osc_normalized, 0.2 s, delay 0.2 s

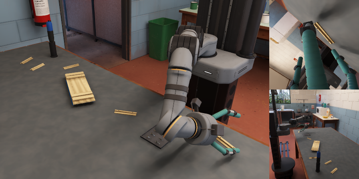R 359 323 57, -87 23 -44, 42 -12 -90, 120. Base. Camera 1084 572 612, -62 -61 -49, -71 71 1

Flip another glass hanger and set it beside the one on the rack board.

[-0.003, 0.000, -0.006, 0.000, 0.000, 0.000, -0.87, 0.000, 0.000, 0.000]
